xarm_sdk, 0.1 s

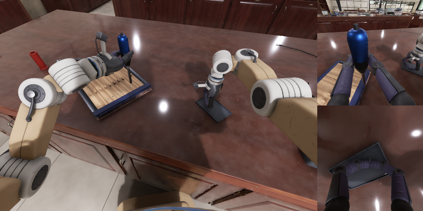R 521 -306 5, 0 0 -100, 99 -13 0, 0, tips 0 -7 129, 0 6 130. L 585 19 264, 76 -61 -23, -61 -79 6, 13, tips 0 -9 150, 0 -38 157. Base. Head -8 50. Camera 105 -12 538, 63 -9 -77, -14 -99 0
right.set_servo_cartesian([521.1, -305.9, 5.5, -180.0, 0.0, 82.8])
right.set_gripper_position(0)
right.move_thumb(0.0, -7.2, 129.1)
right.move_index(0.0, 5.6, 129.7)
left.set_servo_cartesian([585.1, 19.3, 264.1, 165.9, -76.4, -24.1])
left.set_gripper_position(86)
left.move_thumb(0.0, -9.0, 149.9)
left.move_index(0.0, -38.3, 156.7)
base.move(0.0, 0.0, 0.0)
head.move(-8.1, 50.1)

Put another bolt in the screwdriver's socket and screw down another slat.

right.set_servo_cartesian([520.8, -305.0, 11.5, -180.0, -0.1, 82.8])
right.move_thumb(0.0, -3.8, 126.9)
right.move_index(0.0, 0.6, 126.7)
left.set_servo_cartesian([585.1, 19.6, 264.4, 166.1, -76.3, -24.3])
left.set_gripper_position(2)
left.move_thumb(6.0, -58.2, 108.0)
left.move_index(-6.0, 25.1, 139.7)
base.move(-0.1, -0.1, 0.0)
head.move(-8.0, 50.1)
